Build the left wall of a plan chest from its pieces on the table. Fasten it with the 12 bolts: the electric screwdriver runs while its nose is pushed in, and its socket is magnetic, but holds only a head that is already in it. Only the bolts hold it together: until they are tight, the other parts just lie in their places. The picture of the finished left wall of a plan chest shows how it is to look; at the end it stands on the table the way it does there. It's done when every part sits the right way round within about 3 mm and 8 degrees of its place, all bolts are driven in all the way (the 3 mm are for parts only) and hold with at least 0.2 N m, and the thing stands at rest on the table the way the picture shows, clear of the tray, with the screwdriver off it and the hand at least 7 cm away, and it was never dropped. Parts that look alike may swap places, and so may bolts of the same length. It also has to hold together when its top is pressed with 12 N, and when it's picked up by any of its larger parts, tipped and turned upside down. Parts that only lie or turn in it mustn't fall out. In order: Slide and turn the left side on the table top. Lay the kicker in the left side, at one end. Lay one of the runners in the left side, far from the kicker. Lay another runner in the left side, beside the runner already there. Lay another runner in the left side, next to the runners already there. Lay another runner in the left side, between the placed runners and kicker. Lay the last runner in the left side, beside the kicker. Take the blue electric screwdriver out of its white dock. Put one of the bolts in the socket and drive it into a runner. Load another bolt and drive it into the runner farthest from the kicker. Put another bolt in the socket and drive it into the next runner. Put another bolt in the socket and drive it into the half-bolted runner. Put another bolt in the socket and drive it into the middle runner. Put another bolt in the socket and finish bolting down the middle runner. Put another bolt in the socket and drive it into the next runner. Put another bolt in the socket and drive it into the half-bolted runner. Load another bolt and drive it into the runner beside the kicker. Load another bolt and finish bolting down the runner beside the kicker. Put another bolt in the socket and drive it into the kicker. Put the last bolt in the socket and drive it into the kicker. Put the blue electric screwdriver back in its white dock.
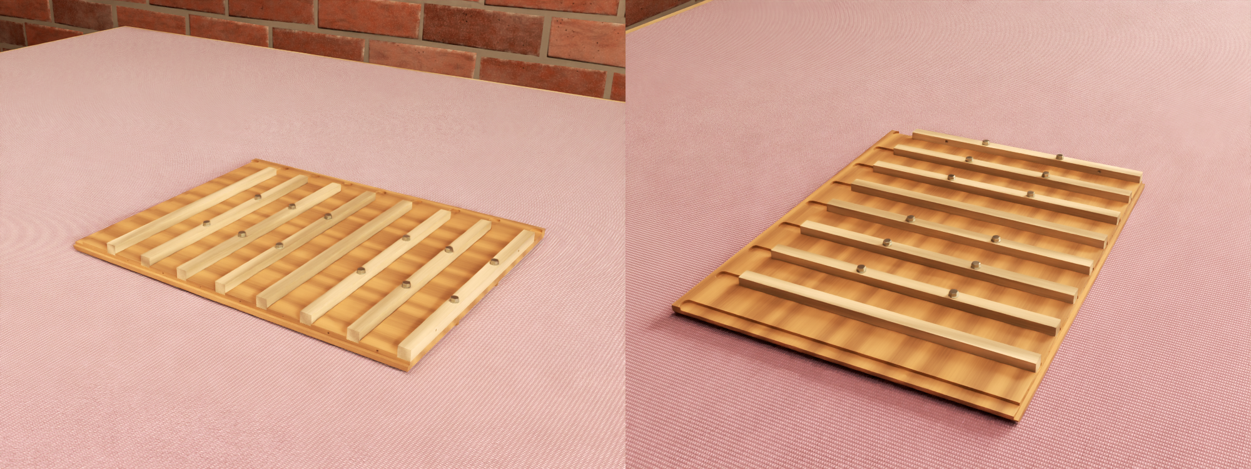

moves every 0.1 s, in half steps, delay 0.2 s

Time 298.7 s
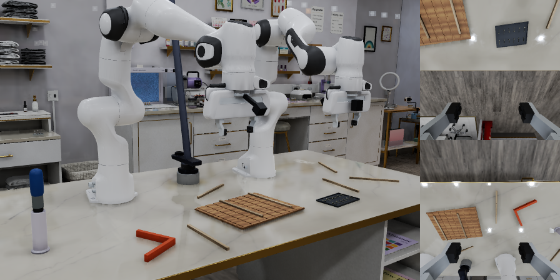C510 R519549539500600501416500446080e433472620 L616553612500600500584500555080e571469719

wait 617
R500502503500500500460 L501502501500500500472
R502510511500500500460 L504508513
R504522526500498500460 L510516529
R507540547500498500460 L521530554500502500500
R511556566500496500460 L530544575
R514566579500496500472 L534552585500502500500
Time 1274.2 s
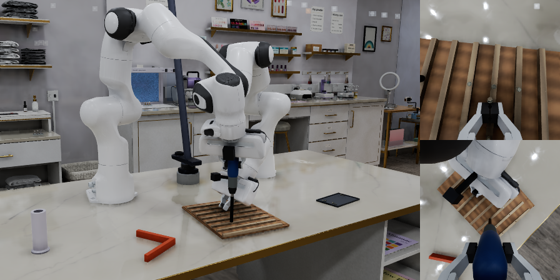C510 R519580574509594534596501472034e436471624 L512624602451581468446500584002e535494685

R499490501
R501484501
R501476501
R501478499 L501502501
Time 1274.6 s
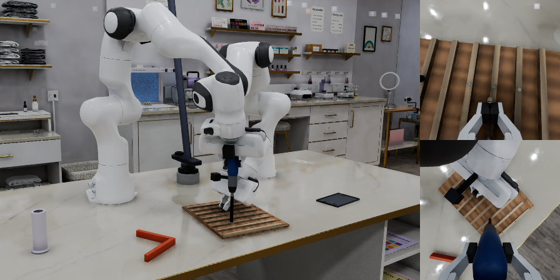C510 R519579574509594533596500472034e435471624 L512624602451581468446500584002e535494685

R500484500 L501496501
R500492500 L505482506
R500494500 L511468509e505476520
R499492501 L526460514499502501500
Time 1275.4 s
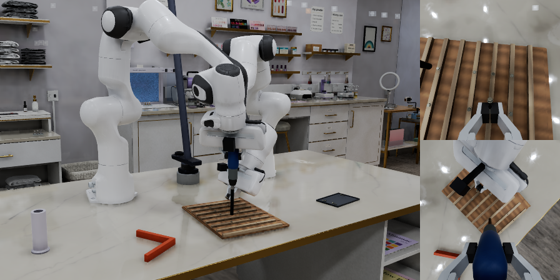C510 R519574575509594533596501472034e433470626 L517617605450580468447501585002e538487690

R526436560504500483500 L601476499487528533500
R534438577506498476500 L601478499485530540500
R535446584507498472500 L594476497485528543500
R534454580509500471500 L575482500488520538500
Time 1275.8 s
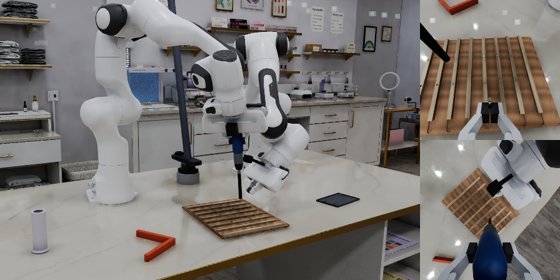C510 R523562585519592535596491472034e426467632 L537610606430566473464500593002e551484690

R532460568507502472500 L551486503493514528500
R527482548505500479500 L522494504
R521504527505500488500 L511498501500502506500
R514516509
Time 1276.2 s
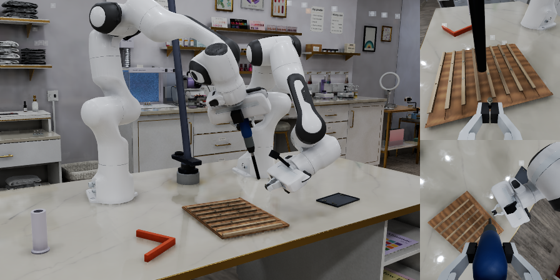C510 R530553601537584539592473471034e418465639 L550607606414547480477500597002e563488684

R508514500 L500502500
R503508500
hold
hold
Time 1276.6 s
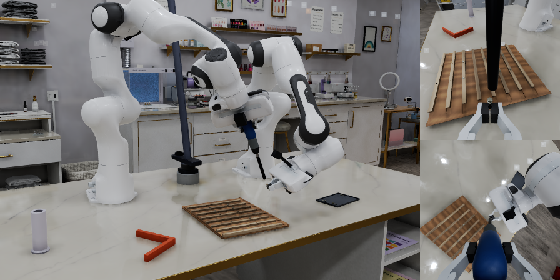C510 R533556603540582541591471470034e420465639 L551607606413546480477500597002e564489684

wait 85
R501500499
R503504497
R506508495
R507512496 Le493500498
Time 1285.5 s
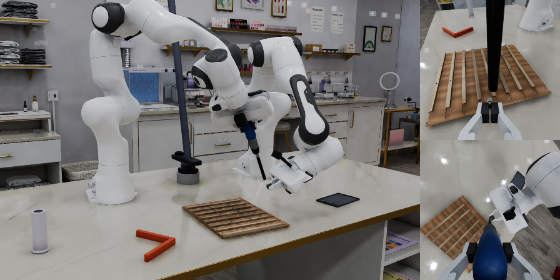C510 R533556603540582540591471470034e420465639 L551607606413546480477500597002e564489684

R507514499
R506514500
R506512500
R506512500 L500498500
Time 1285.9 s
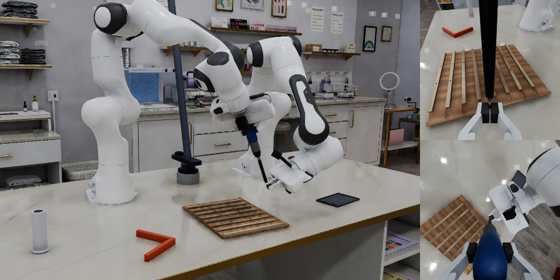C510 R534559602540582541591471470034e422466638 L551607606413546480477500597002e563489684

R505510503
R505514503
R507514505
R505512503
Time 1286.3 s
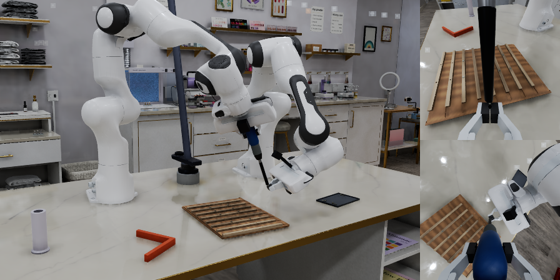C510 R536561602540582541591471470034e424466637 L551607606414546480477500597002e563489683

hold
R499502501
R494494500
R494494500
